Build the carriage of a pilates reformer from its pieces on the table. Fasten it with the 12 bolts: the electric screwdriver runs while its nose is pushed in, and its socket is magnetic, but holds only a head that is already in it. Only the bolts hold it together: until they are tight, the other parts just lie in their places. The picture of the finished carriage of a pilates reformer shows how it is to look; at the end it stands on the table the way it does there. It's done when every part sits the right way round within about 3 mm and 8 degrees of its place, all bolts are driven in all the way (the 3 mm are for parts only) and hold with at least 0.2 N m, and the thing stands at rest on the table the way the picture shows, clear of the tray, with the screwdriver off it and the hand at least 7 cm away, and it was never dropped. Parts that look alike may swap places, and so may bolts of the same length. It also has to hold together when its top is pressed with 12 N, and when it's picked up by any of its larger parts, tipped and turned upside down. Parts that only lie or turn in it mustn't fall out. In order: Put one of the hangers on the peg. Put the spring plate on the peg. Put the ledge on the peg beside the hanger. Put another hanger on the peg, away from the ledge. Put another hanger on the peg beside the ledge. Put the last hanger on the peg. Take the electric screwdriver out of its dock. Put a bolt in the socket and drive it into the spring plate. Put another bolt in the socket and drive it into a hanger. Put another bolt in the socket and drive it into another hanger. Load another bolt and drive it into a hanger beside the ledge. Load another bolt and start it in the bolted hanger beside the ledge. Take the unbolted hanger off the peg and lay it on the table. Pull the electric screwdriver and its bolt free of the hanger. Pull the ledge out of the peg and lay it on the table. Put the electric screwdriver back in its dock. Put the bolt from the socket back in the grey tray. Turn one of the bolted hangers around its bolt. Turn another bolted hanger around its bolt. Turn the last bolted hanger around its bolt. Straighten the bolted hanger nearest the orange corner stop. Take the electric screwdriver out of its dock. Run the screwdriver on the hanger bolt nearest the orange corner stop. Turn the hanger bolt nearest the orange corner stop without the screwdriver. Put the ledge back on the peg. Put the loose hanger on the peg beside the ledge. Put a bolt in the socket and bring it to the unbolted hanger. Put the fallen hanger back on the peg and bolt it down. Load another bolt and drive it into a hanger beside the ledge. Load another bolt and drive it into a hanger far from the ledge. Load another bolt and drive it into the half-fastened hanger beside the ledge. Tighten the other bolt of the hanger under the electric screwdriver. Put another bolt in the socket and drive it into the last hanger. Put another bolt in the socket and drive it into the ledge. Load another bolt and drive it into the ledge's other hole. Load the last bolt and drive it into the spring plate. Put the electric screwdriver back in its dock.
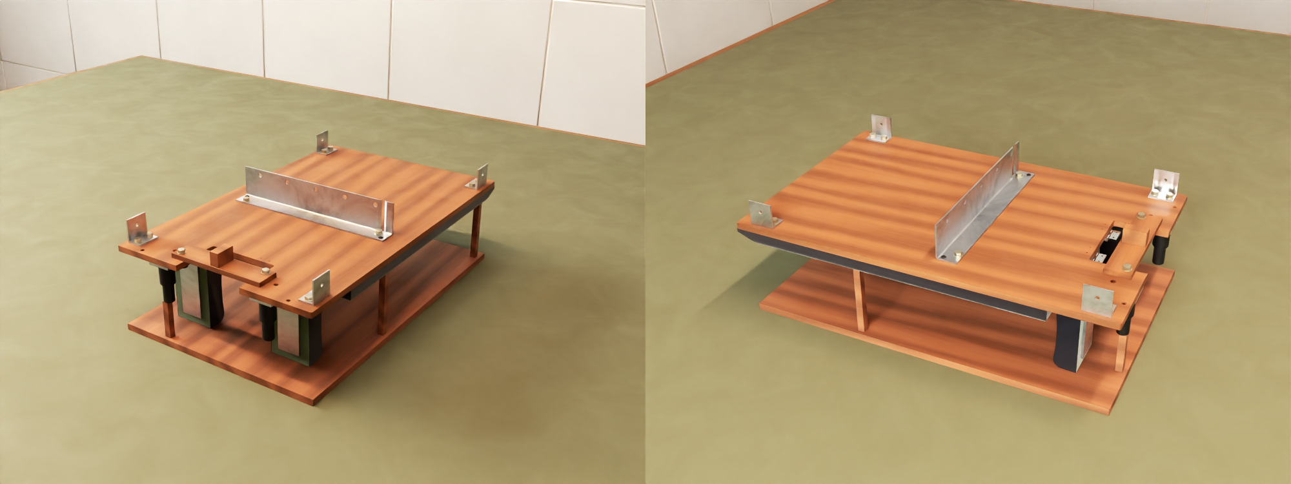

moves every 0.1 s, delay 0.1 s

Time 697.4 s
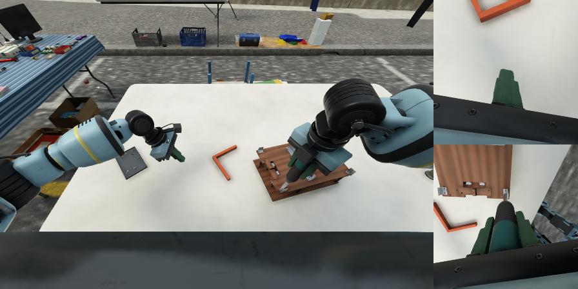C551 R557596307500600500550500413033e627556279 L474630337550587495489501401000e390577287

L549493484498500487500e513512503
L550492484498500486500
L550493485499500487500
L551493484499500487500
